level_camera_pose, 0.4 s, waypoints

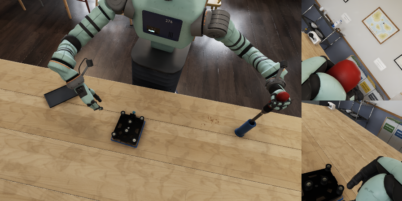R -163 617 373, 42 90 14, 32 0 -95, 14, tips 13 21 105, 13 58 106, 6 36 62. L 469 489 318, -83 -13 -55, -54 -11 84, 0, tips 12 -42 99, 17 -31 100, 4 -31 99. Base. Camera 1554, 6 84 54, 100 -7 0
R459654343542590514532500405014t500500500i500500500m500500500 L617622330417487445446489584000t500500500i500500500m500500500 B500500500

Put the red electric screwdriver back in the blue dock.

R459654343541590515532501405014 L617631330417487445446489584000t512481489i498520484m500500499
